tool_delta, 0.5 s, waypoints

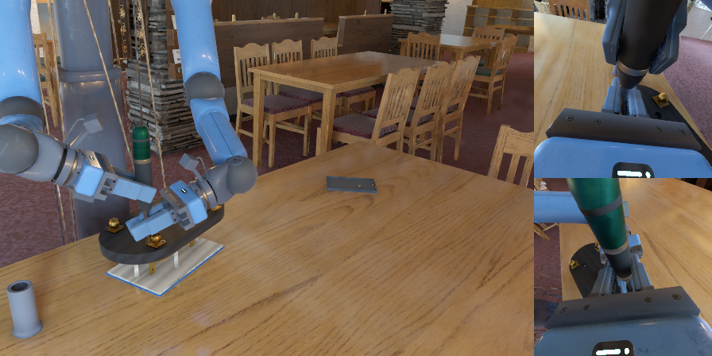R -208 357 793, 78 47 42, 46 2 -89, 30. L -225 434 785, -81 31 -50, -53 -2 85, 14. Base. Camera 573, 1 38 92, 100 -3 0

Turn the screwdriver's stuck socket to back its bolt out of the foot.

R502499503499497498470 L500499499506503499486 B500500500
